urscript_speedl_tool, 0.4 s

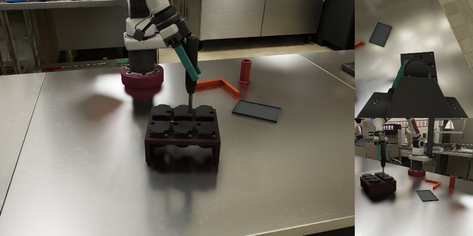R 49 322 776, 49 87 -11, -20 -2 -98, 30. Camera 531, 0 51 86, 100 -1 0

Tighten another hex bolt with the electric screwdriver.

speedl(in_tool([-0.002, 0.000, 0.004, 0.00, 0.00, 0.00]), a=5)
rq_move(253)
